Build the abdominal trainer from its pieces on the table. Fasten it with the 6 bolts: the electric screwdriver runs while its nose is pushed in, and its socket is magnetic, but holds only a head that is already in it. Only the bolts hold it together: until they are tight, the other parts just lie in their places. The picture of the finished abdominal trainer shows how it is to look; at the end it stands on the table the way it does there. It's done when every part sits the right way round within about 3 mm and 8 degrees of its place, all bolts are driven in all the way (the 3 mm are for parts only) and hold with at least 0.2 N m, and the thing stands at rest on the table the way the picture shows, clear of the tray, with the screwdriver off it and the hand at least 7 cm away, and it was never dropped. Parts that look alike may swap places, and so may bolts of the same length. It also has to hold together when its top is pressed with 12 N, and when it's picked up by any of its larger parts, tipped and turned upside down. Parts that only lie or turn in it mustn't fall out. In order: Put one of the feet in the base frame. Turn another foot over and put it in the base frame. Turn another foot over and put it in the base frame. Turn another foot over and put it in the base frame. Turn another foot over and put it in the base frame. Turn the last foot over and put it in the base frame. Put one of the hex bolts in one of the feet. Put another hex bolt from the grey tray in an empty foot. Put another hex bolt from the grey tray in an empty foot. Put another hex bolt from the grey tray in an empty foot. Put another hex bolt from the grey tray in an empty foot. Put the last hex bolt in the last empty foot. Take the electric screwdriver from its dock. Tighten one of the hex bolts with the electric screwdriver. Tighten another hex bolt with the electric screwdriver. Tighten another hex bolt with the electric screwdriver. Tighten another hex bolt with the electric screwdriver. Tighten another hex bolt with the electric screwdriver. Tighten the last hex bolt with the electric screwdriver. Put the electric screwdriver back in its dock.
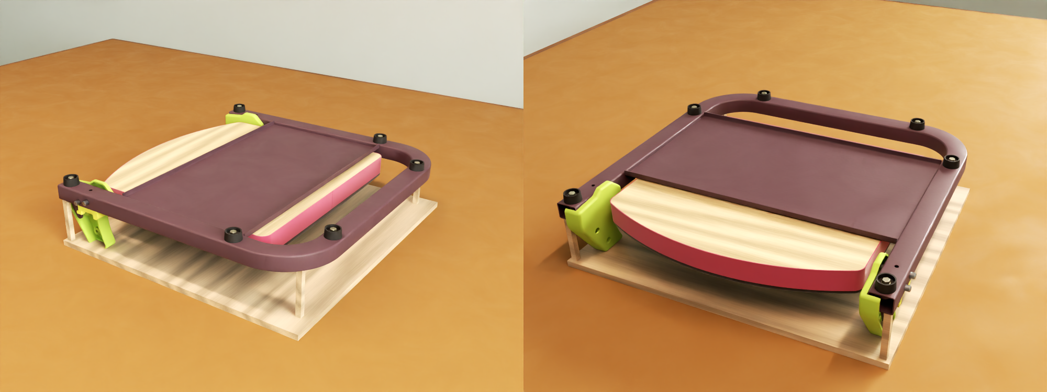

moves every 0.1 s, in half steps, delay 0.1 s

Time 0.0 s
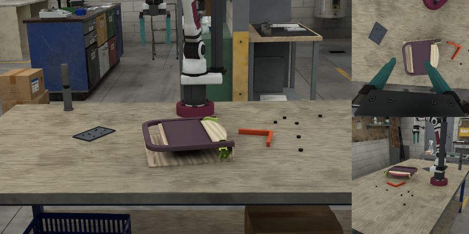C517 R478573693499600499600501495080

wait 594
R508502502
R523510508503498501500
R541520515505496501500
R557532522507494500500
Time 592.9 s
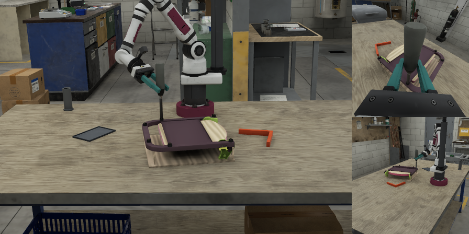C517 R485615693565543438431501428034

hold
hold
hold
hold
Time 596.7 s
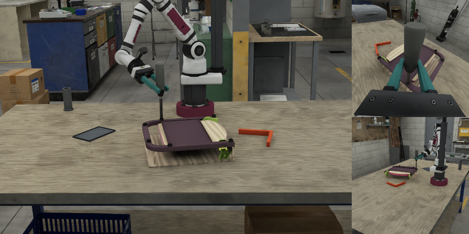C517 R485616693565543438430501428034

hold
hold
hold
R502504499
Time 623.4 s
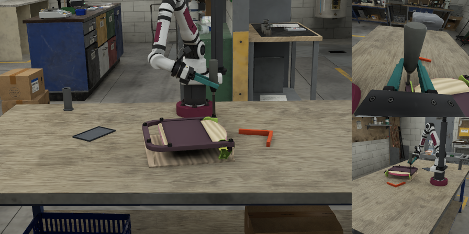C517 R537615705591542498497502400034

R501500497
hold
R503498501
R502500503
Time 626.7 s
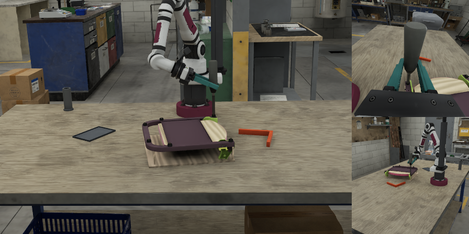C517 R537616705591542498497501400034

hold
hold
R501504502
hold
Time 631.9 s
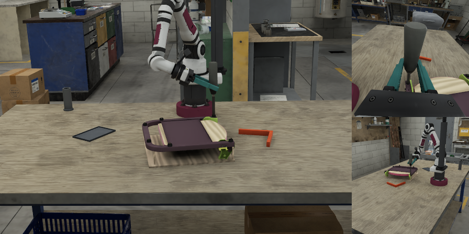C517 R537617704591542498497502400034

hold
hold
hold
hold
hold
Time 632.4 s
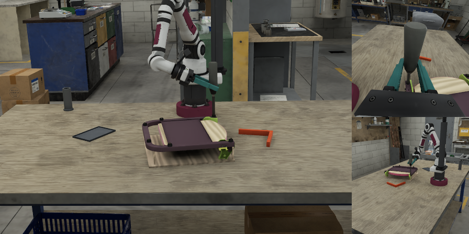C517 R537617704591542498497502400034

hold
hold
hold
hold
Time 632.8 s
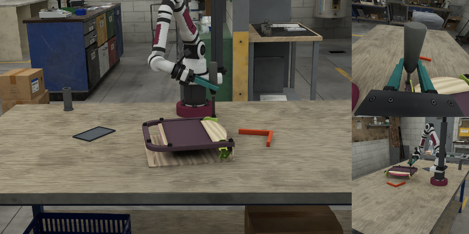C517 R537617704591542498497502400034

hold
hold
hold
hold
hold
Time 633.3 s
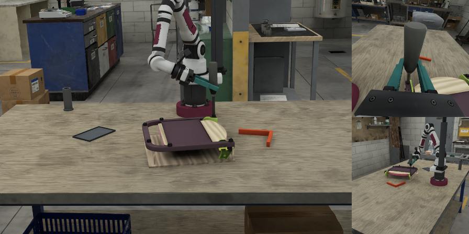C517 R537617704591542498497502400034

hold
hold
hold
hold
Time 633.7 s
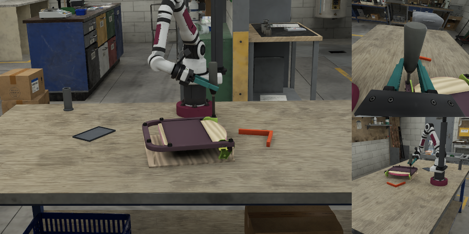C517 R537617704591542498497502400034

hold
hold
hold
hold
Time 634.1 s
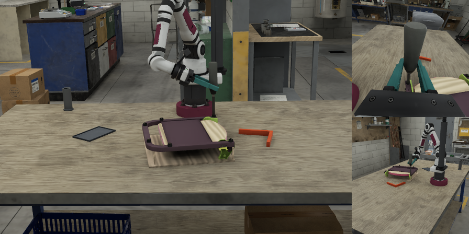C517 R537617704591542498497502400034

hold
hold
hold
hold
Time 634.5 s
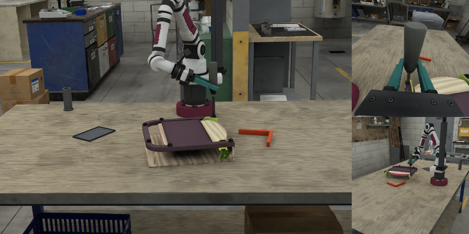C517 R537617704591542498497502400034

hold
hold
hold
hold
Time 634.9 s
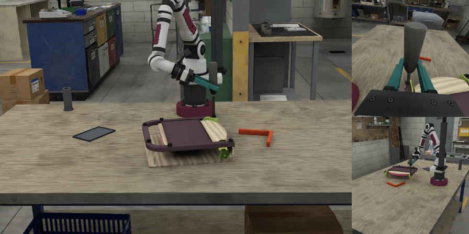C517 R537617704591542498497502400034

hold
hold
hold
hold
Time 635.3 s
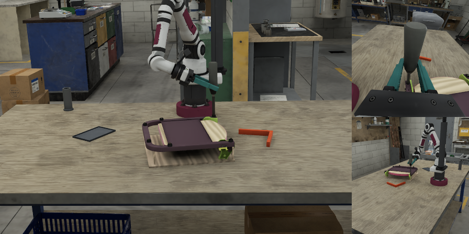C517 R537617704591542498497502400034

hold
hold
hold
hold
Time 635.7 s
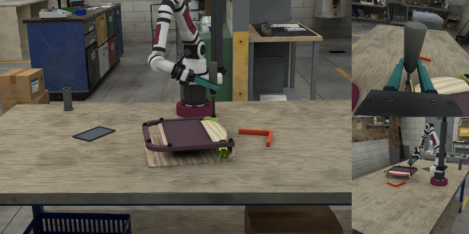C517 R537617704591542498497502400034

hold
hold
hold
hold
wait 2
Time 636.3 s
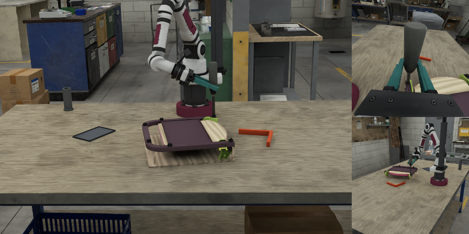C517 R537617704591542498497502400034

hold
hold
hold
hold
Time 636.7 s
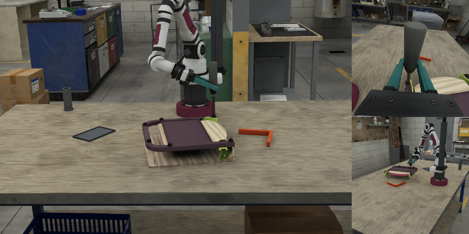C517 R537617704591542498497502400034

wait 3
R501502502
R501496502
R502488499
R502482499
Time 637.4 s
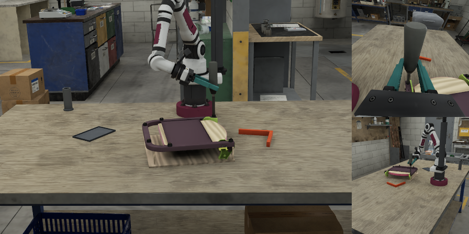C517 R537616705591542498497501400034

R501476495
R502480480499504498500
R507488461500510500500
R511494440500516500500
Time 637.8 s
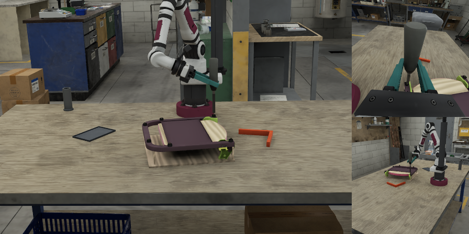C517 R537613703590543497496501400034

R514494420499522498500
R513494407499524498500
R513492395500526500500
R512492393500528500500
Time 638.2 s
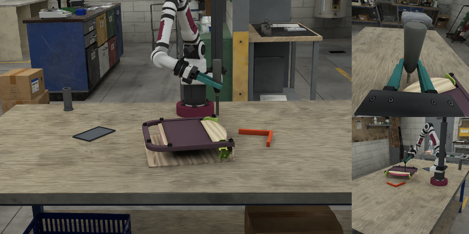C517 R540612687590542486484502401034

R512494398497530499500
R515496399497530499500
R518496395498530501500
R516494391498528501500
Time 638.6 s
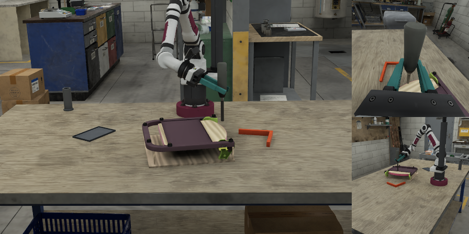C517 R543611665585542470466502406034

R512492393498526501500
R511494403497526499500
R509496416497524499500
R507496429497520499500
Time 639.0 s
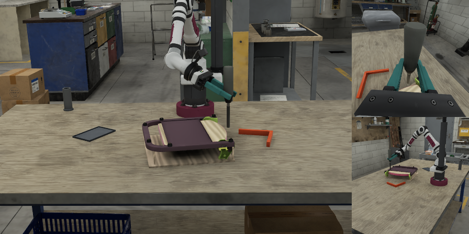C517 R546610644579543455450502414034

R505498441500516500500
R503498454500512500500
R501500467498510501500
hold
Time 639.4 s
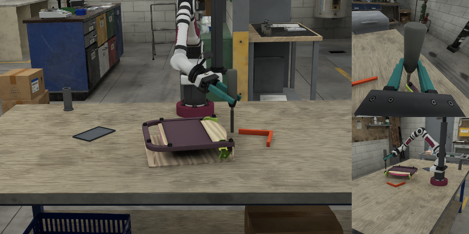C517 R548610631573543447441502419034

R500500496
hold
hold
hold
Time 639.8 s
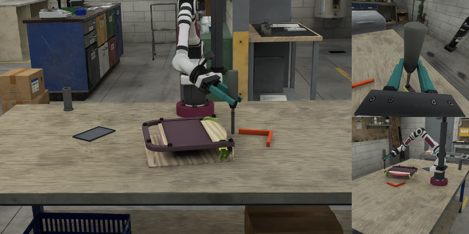C517 R548610629572543445439501421034

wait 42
R500500500
R498504501
R497506502
R495508503
R497508502
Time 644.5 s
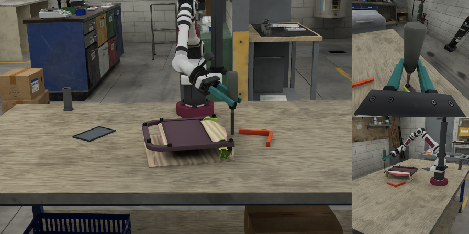C517 R547611629572543445439501421034

R497508502
R497506502
R498506501
hold
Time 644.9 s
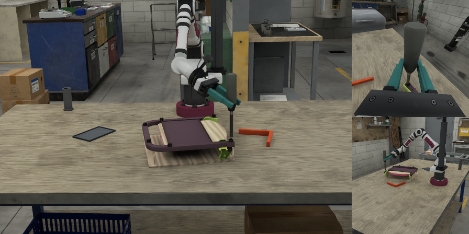C517 R547613629572543445439501421034

R500500500
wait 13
R500500500
R500502500
hold
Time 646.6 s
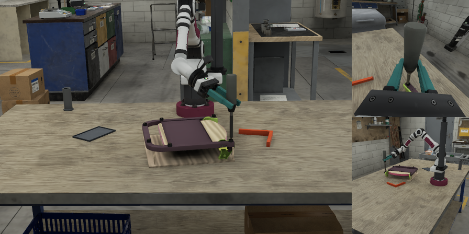C517 R547614629572543445439501421034

R500502500
hold
R500502500
hold
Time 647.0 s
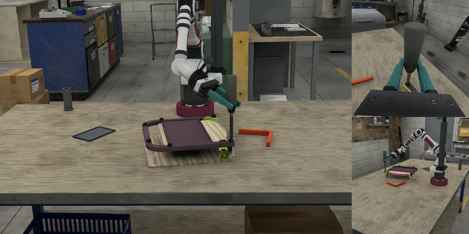C517 R547614629572543445439501421034

R500502500
hold
hold
hold
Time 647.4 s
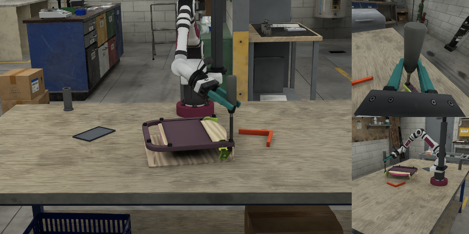C517 R547615629572543445439501421034

hold
hold
R498502501
hold
R498502501
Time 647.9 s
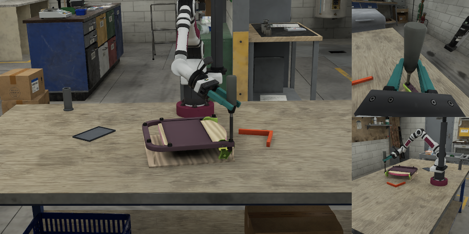C517 R547615629572543445439501421034

R500502500
R500504500
hold
R500504500
hold
R497504499
R497504499500500500500
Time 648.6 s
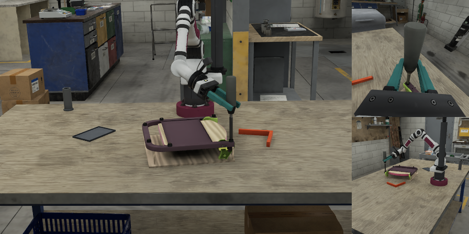C517 R546615629572542445439502421034

R499502498
hold
hold
hold
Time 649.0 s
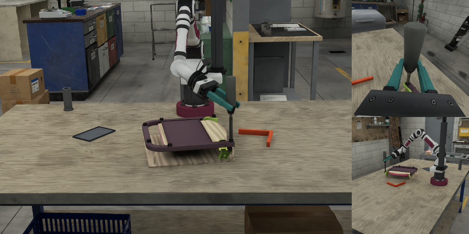C517 R546615629572542445439502421034

hold
hold
hold
hold
R500500500
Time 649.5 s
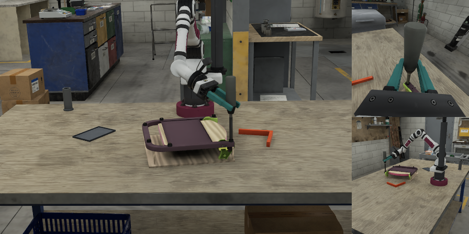C517 R546615629572542445439502421034

R502500499
R503502501
R504502502
hold
R501500502
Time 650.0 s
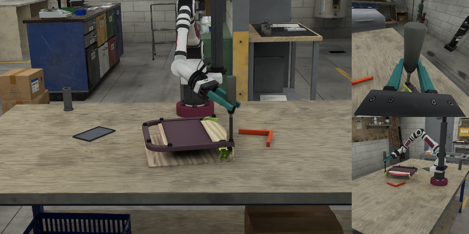C517 R546615629572542445438501421034

hold
hold
R499502498
hold
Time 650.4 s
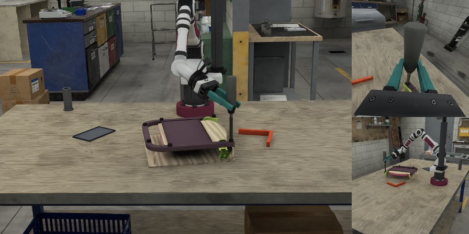C517 R547615630572542445439501421034

hold
R501500497
R503500498
hold
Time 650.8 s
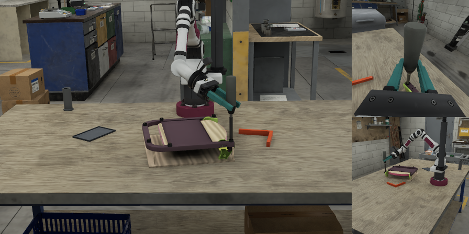C517 R546615629572543445439502421034

R503500501
hold
R501500502
R500500500
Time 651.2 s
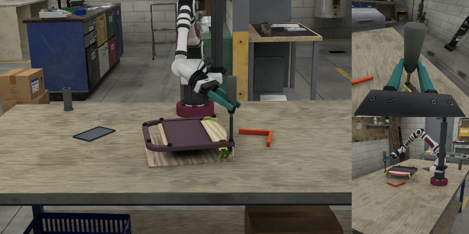C517 R547615629572543445439501421034

hold
hold
hold
hold
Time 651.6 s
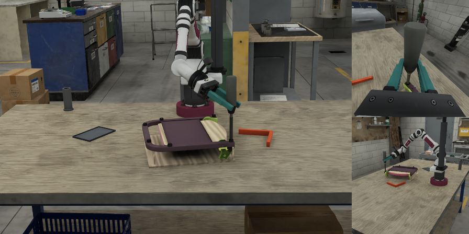C517 R547615629572543445439501421034

hold
hold
R500502500
R500504500
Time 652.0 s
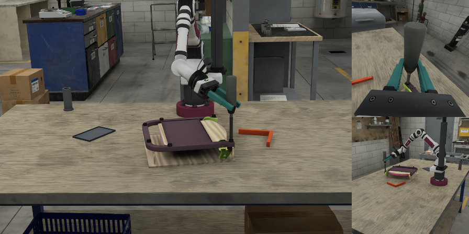C517 R547615629572543445439501421034

R500506500
hold
hold
hold
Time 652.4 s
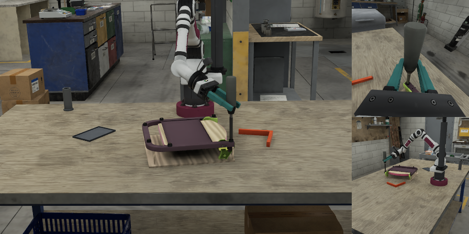C517 R546616629572542445439502421034

R502504499
R502506499
hold
hold
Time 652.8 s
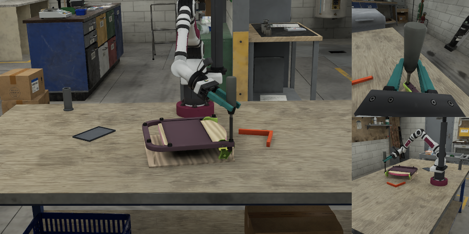C517 R546616629572543445439502421034

hold
hold
hold
hold
